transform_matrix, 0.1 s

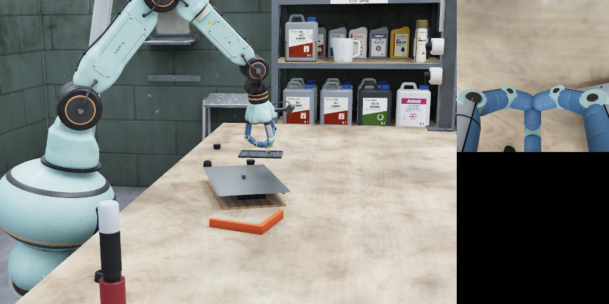R 440 272 842, 11 20 -97, -46 -86 -23, 0, tips 0 -8 133, 7 4 132, -7 4 132. Base. Camera 687 -1643 1244, -18 96 -21, 98 18 -1
matrix: 0.883 -0.456 0.110 0.440 -0.469 -0.861 0.198 0.272 0.004 -0.227 -0.974 0.842; gripper: 0.000; thumb: 0.000 -0.008 0.133; index: 0.007 0.004 0.132; middle: -0.007 0.004 0.132
base: 0.000 0.000 0.000

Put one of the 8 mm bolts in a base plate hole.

matrix: 0.883 -0.460 0.089 0.436 -0.469 -0.869 0.161 0.225 0.003 -0.184 -0.983 0.849; thumb: 0.000 -0.006 0.132; index: 0.005 0.002 0.130; middle: -0.004 0.002 0.129
